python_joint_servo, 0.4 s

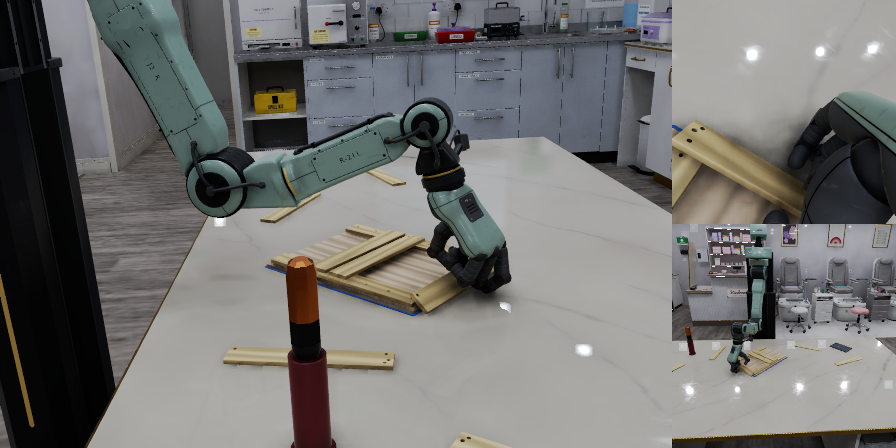R joints 13 16 96 -4 -96 33, 598 -101 12, -19 33 -92, 67 -65 -37, 27, tips 22 24 129, 22 88 130, 8 52 87, -13 48 77. Torso joints 601. Base. Camera 398 -1089 445, 0 95 -32, 100 -2 -5
arm.servo_j([0.231, 0.280, 1.677, -0.068, -1.682, 0.575])
arm.gripper.move(0.027)
arm.move_thumb(0.022, 0.024, 0.129)
arm.move_index(0.022, 0.088, 0.130)
arm.move_middle(0.008, 0.052, 0.087)
arm.move_ring(-0.013, 0.048, 0.077)
torso.move(0.601)
base.move(0.000, 0.000, 0.000)

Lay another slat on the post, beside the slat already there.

arm.servo_j([0.170, 0.238, 1.711, -0.200, -1.611, 0.552])
arm.gripper.move(0.028)
arm.move_thumb(0.023, 0.025, 0.129)
arm.move_middle(0.008, 0.052, 0.089)
arm.move_ring(-0.013, 0.049, 0.080)
